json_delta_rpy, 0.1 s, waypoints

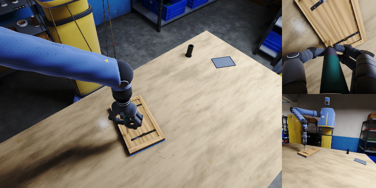R 738 -141 135, 5 -2 -100, 73 68 2, 19, tips 0 -21 157, 15 20 159, -15 21 158. Base. Camera 1115 -348 954, -47 37 -80, 61 79 1

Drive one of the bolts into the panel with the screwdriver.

{"arm": {"position": {"x": 0.7, "y": 0.0, "z": 0.6}, "rotation": {"roll": 0.3, "pitch": 0.2, "yaw": -0.3}, "grip": 0.03, "thumb": {"thumb_x": 0.0, "thumb_y": 14.0, "thumb_z": -7.0}, "index": {"index_x": 0.0, "index_y": -10.5, "index_z": -4.0}, "middle": {"middle_x": 0.0, "middle_y": -12.1, "middle_z": -5.2}}, "base": {"forward": 0.0, "left": -0.6, "turn_left": 0.0}}
